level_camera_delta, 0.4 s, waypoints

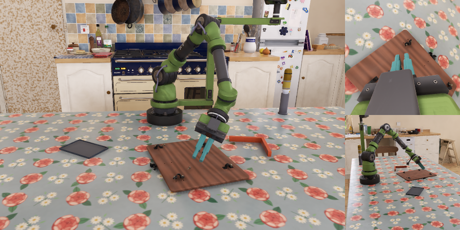R 82 375 765, -44 70 -56, -90 -34 28, 12. Camera 433, 0 31 95, 100 -1 0

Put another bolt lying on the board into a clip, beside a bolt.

R476502504507549455500
